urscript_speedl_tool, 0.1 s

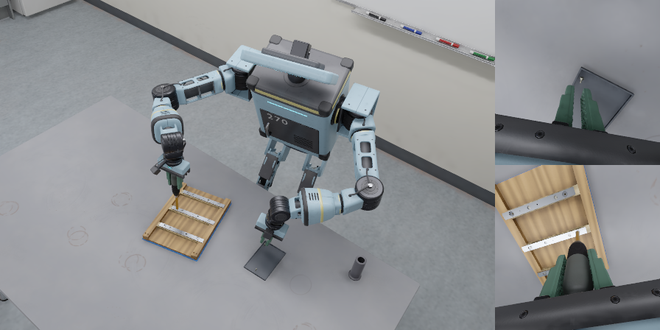R -186 1274 1180, 1 100 0, -88 1 47, 31. L 164 1406 1029, -15 99 6, 91 16 -38, 12. Base. Camera 2212, 5 70 71, 100 -7 0

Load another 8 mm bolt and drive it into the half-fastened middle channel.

speedl(in_tool([0.000, 0.000, 0.000, 0.00, 0.00, 0.00]), a=5) # right
rq_move(255) # right
speedl(in_tool([0.020, 0.007, 0.020, 0.00, 0.00, 0.00]), a=5) # left
rq_move(228) # left
set_base([0.000, 0.000, 0.00])
